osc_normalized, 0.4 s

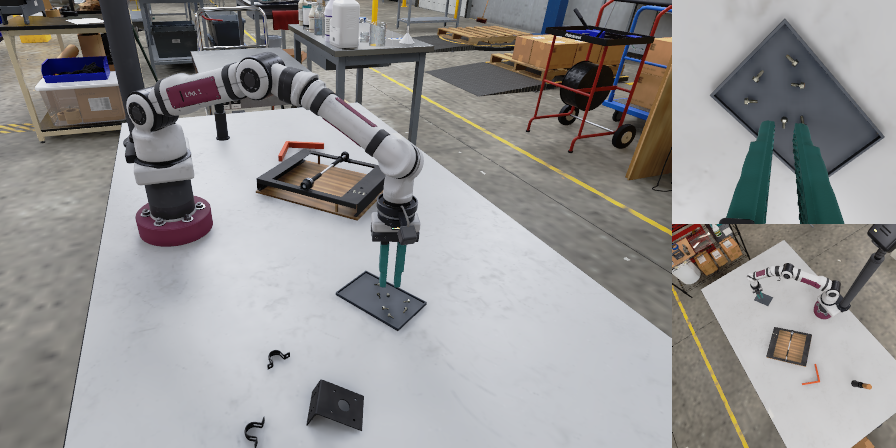R 376 -399 46, 0 0 -100, -95 32 0, 15. Camera 53 -998 575, 29 81 -52, 94 -33 1

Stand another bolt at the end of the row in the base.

[-0.007, -0.020, -0.100, 0.000, 0.000, 0.014, 0.44]
